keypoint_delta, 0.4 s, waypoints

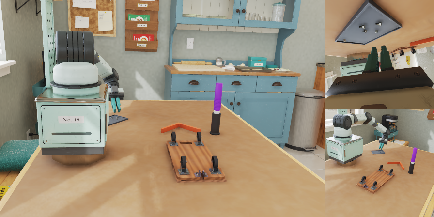R -214 395 1420, 27 61 -74, 94 0 34, 11. Camera 453, 1 26 97, 100 -4 0

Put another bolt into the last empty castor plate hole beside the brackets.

R500536504
